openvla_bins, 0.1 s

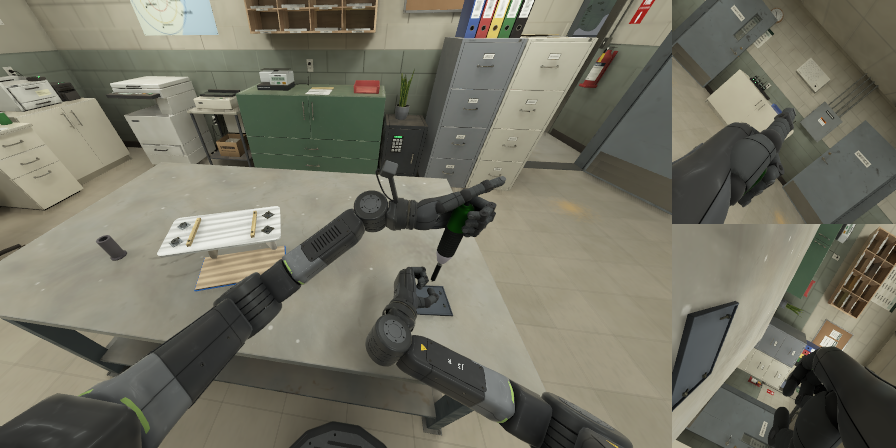R 243 155 571, 93 -4 36, -31 -62 72, 5, tips 18 32 106, 18 62 108, 6 43 74, -10 40 66, -21 39 59. L 273 6 374, 60 48 -64, -79 49 -38, 0, tips 65 -95 80, 21 -40 75, 5 -39 76, -11 -35 75, -29 -44 76. Base. Head 7 38. Camera 1376, -1 -76 -65

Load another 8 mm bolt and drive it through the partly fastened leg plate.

124 129 126 126 123 131 66 128 124 128 128 132 128 128 128 128 128 128 128 128 128 128 128 117 123 128 128 128 1 128 128 128 128 128 128 128 128 128 128 128 128 128 128 128 128 128 128 128 128
